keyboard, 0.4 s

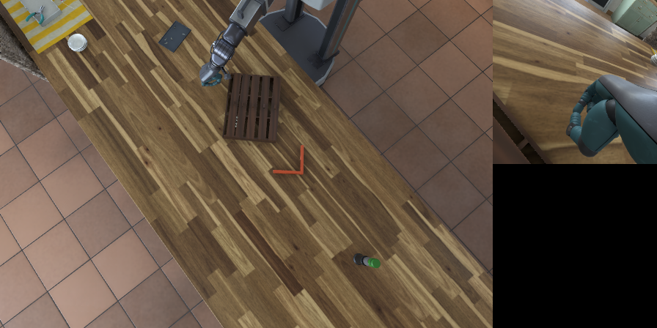R -169 1360 654, 21 98 -4, -96 20 -18, 0, tips 18 43 103, 20 54 103, 7 33 76, -8 29 69, -18 30 62. Base. Camera 1434, -2 98 21, 100 2 0

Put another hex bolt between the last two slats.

> d39 r3 s74 i1 e6 j1
